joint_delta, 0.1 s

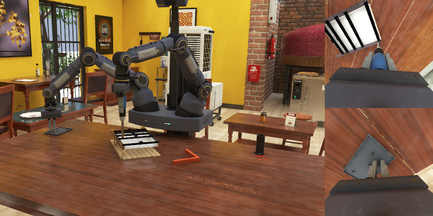R joints 28 51 -40 74 24 48 65, 395 -599 21, 0 1 -100, 77 -63 -1, 11. L joints -29 52 -7 60 -13 76 -43, 568 10 240, 0 -1 -100, 94 34 0, 34. Torso joints 506. Base. Camera 1743 776 535, -88 -42 -20, -44 90 2

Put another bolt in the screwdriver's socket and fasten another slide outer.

R502505502499503496502500 L500500500499500501500490 B500500500
